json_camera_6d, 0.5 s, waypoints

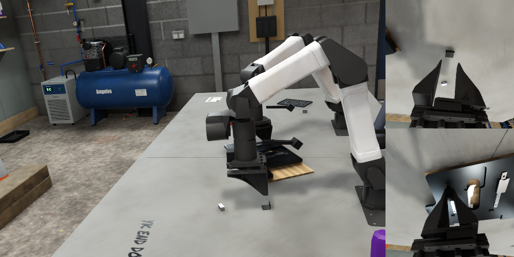R 271 44 1352, 11 94 32, 25 29 -92, 16. L 190 157 983, 11 95 30, -12 31 -94, 35. Camera 540, -10 -94 -32
{"right": {"position": [0.271, 0.044, 1.352], "rotation": [0.961, -0.186, 0.206, 0.254, 0.286, -0.924], "gripper": 0.016}, "left": {"position": [0.190, 0.157, 0.983], "rotation": [0.988, -0.066, -0.142, -0.116, 0.308, -0.944], "gripper": 0.035}}

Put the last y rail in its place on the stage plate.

{"right": {"position": [0.270, 0.045, 1.353], "rotation": [0.962, -0.183, 0.204, 0.251, 0.291, -0.923], "gripper": 0.014}, "left": {"position": [0.190, 0.157, 0.983], "rotation": [0.987, -0.066, -0.144, -0.117, 0.308, -0.944], "gripper": 0.035}}
